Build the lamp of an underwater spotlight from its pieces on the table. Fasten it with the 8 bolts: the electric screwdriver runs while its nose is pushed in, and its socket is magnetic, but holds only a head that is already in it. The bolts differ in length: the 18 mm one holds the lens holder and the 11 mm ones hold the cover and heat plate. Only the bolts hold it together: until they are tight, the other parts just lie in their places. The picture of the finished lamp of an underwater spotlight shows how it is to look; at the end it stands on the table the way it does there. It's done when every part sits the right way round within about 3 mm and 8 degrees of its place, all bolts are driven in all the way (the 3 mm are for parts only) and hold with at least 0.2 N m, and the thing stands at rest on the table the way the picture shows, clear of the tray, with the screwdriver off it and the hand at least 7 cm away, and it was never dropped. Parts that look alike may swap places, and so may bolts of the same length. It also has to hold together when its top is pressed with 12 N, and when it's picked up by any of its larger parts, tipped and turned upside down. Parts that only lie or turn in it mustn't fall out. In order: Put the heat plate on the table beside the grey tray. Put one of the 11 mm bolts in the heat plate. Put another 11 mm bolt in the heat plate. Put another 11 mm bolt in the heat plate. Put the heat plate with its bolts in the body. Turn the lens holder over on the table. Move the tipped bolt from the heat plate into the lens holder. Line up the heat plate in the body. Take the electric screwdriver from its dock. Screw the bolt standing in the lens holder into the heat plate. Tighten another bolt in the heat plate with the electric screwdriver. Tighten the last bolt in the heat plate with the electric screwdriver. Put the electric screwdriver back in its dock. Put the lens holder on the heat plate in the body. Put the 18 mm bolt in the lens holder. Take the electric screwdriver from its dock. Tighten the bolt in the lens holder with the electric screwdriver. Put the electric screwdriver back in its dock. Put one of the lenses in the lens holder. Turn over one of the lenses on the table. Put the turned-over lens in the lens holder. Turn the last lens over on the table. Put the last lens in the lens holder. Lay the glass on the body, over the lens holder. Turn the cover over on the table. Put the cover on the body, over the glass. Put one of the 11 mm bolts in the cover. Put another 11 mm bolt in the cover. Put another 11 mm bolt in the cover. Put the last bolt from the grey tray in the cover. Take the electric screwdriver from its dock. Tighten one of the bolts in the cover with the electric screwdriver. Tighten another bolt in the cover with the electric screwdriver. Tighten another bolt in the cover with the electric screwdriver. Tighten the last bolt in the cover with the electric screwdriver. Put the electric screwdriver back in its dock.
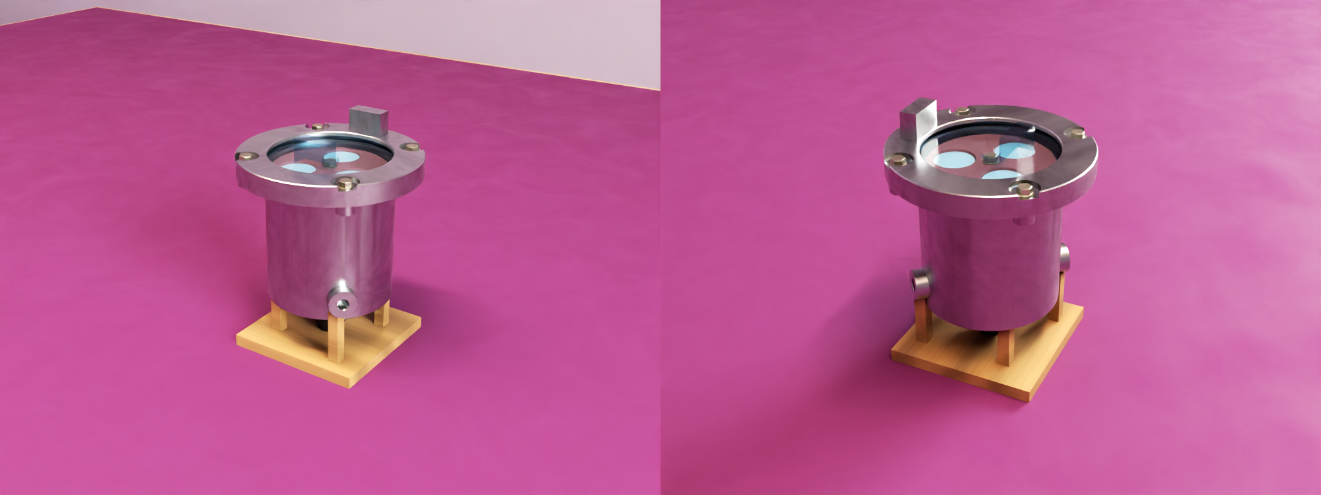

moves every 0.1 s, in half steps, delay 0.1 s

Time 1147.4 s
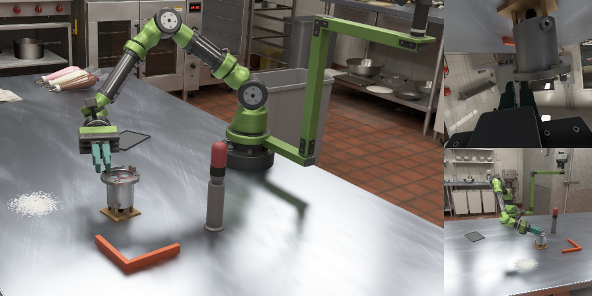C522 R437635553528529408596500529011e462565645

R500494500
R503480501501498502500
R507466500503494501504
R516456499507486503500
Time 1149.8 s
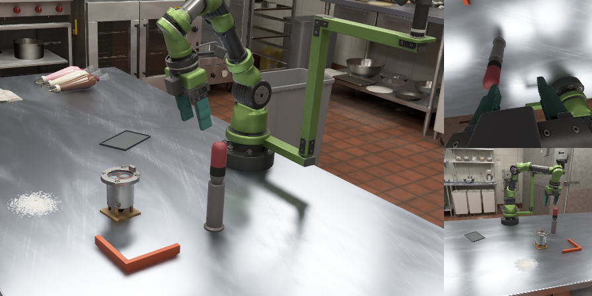C522 R492605554518597516432500573062e496545621

R546500487479446519500e546474523
R544502491481450515500
R538500492481458512500e547478525
R527500494485470507500
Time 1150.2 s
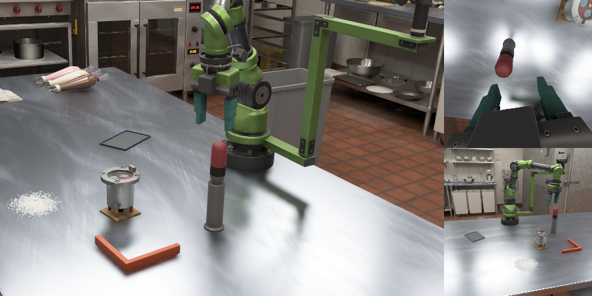C522 R501605551503600507411499546062e503541624

R517500496491480504500
R508500497497490502500
hold
hold
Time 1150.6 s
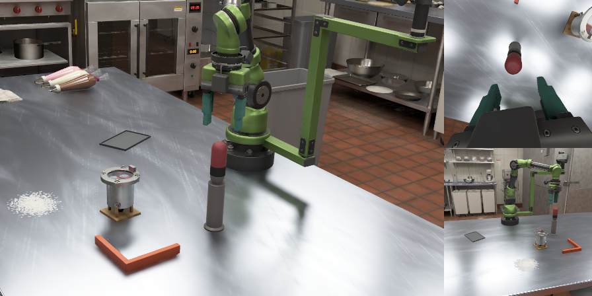C522 R504605551499600501406499534062e508538627

hold
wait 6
R499504498
R500510496
R500522496e510500494
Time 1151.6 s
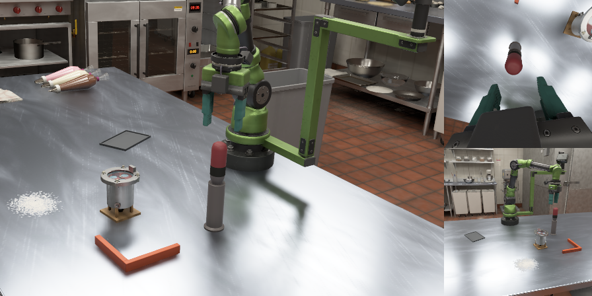C522 R504606550499600501406499534062e508539627

R500534493498500501500e519500488
R500546488e517502482
R499558487e517506475
R499562487499500498494e517508470
